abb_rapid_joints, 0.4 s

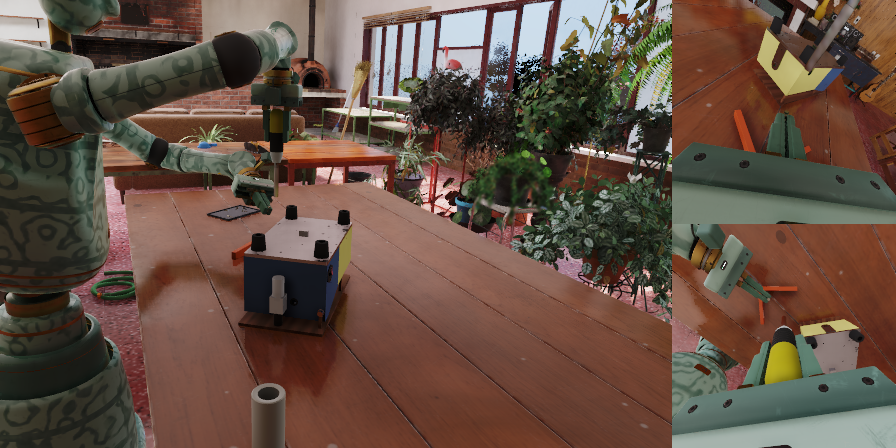R joints 120 17 -92 79 -114 119 -35, 537 -62 302, 0 1 -100, 85 -52 0, 33. L joints 59 34 -62 90 -79 50 -63, 532 7 108, 8 -93 -36, -96 -17 24, 2. Torso joints 255. Base. Camera 182 -1217 459, 39 87 -29, 92 -40 4
T_ROB_R: MoveAbsJ [119.7,16.9,-91.6,79.4,-114.2,119.4,-35.3], vmax, fine, tool0;
T_ROB_R: g_MoveTo 32.7;
T_ROB_L: MoveAbsJ [58.9,34.0,-62.4,89.8,-79.4,49.9,-63.4], vmax, fine, tool0;
T_ROB_L: g_MoveTo 1.6;
Set_torso [254.5];
Set_base [0.0,0.0,0.0];

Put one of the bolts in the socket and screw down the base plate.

T_ROB_R: MoveAbsJ [119.8,16.9,-91.6,79.5,-114.1,119.4,-35.3], vmax, fine, tool0;
T_ROB_R: g_MoveTo 22.3;
T_ROB_L: MoveAbsJ [52.9,24.2,-55.9,83.4,-73.7,48.5,-86.7], vmax, fine, tool0;
T_ROB_L: g_MoveTo 0.2;
